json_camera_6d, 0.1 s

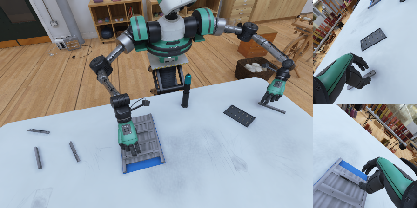R -92 191 658, 8 70 71, 23 68 -70, 31, tips 15 24 124, 24 70 125, 6 70 125, -10 40 66, -21 39 60. L 662 -23 900, 5 70 71, 62 -58 53, 25, tips 15 -27 124, 24 -67 125, 6 -67 125, -10 -40 66, -21 -39 60. Base. Camera 694, -5 -70 -71
{"right": {"position": [-0.092, 0.191, 0.658], "rotation": [0.970, -0.219, 0.101, 0.226, 0.678, -0.699], "gripper": 0.031, "thumb": [0.015, 0.024, 0.124], "index": [0.024, 0.070, 0.125], "middle": [0.006, 0.070, 0.125], "ring": [-0.010, 0.040, 0.066], "little": [-0.021, 0.039, 0.060]}, "left": {"position": [0.662, -0.023, 0.900], "rotation": [-0.783, -0.414, 0.464, 0.620, -0.578, 0.531], "gripper": 0.025, "thumb": [0.015, -0.027, 0.124], "index": [0.024, -0.067, 0.125], "middle": [0.006, -0.067, 0.125], "ring": [-0.010, -0.040, 0.066], "little": [-0.021, -0.039, 0.060]}, "base": [0.000, 0.000, 0.000]}

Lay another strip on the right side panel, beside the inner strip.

{"right": {"position": [-0.092, 0.191, 0.658], "rotation": [0.970, -0.219, 0.101, 0.226, 0.679, -0.699], "gripper": 0.031, "thumb": [0.015, 0.024, 0.124], "index": [0.024, 0.070, 0.125], "middle": [0.006, 0.070, 0.125], "ring": [-0.010, 0.040, 0.066], "little": [-0.021, 0.039, 0.059]}, "left": {"position": [0.662, -0.019, 0.904], "rotation": [-0.783, -0.415, 0.463, 0.620, -0.577, 0.532], "gripper": 0.025, "thumb": [0.015, -0.027, 0.124], "index": [0.024, -0.066, 0.125], "middle": [0.006, -0.067, 0.125], "ring": [-0.011, -0.040, 0.066], "little": [-0.021, -0.039, 0.059]}, "base": [0.000, 0.000, 0.000]}
